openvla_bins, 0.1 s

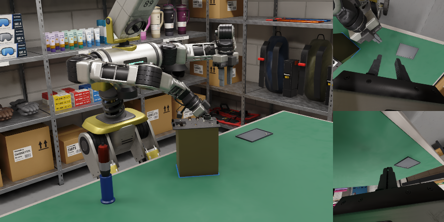R 206 60 1693, 70 69 20, 3 -30 95, 2. L 248 -120 1666, 4 95 30, 75 -23 63, 37. Base. Camera 1420, -4 -95 -30

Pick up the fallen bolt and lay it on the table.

129 135 130 128 128 128 0 128 128 128 128 128 128 87 128 128 128
